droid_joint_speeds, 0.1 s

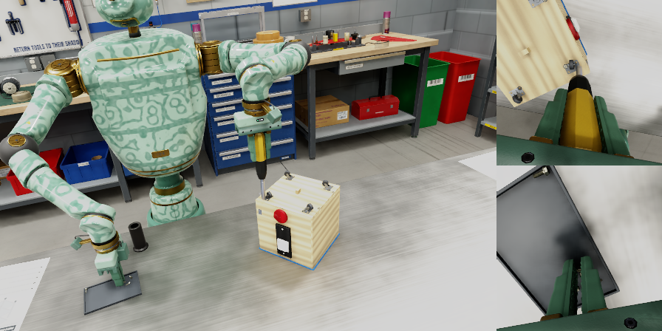R joints 73 25 -109 71 97 -68 169, 489 -172 16, 0 0 -100, -99 12 0, 6. L joints 98 49 -90 96 129 -112 84, 494 265 317, -1 0 -100, 1 -100 0, 28. Torso joints 381. Base. Camera 1318 51 730, -87 19 -46, 26 96 -9

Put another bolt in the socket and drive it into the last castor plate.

[0.00, 0.01, 0.00, 0.01, 0.00, 0.00, 0.00, 0.97, 0.00, 0.00, 0.00, 0.00, 0.00, 0.00, 0.00, 1.00, 0.000, 0.000, 0.000, 0.00]
